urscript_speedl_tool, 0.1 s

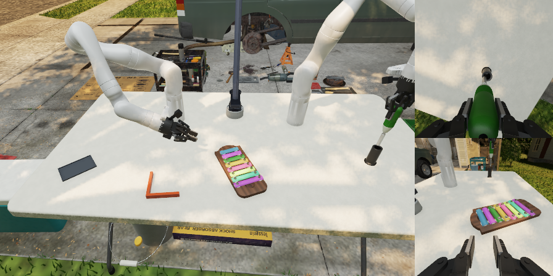R -91 671 859, 88 47 -1, -2 0 -100, 30. L 690 526 780, -1 100 -1, 95 1 33, 36. Camera 790, -2 62 78, 100 3 0

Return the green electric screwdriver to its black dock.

speedl(in_tool([0.000, 0.000, 0.001, 0.00, 0.00, 0.00]), a=5) # right
rq_move(165) # right
speedl(in_tool([0.003, 0.012, 0.121, -0.02, 0.03, -0.01]), a=5) # left
rq_move(177) # left
